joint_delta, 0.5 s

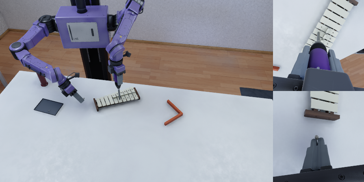R joints 85 28 90 84 80 65 -92, 580 19 60, 15 54 -83, 77 47 44, 2. L joints 146 23 24 86 -9 -83 -10, 557 245 191, 2 -1 -100, -82 -58 -1, 37. Torso joints 620. Base. Camera 1466 340 1040, -70 1 -72, 2 100 -1

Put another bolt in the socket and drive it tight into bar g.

R419337582339602468786498 L505505498506501502498492 B500500500
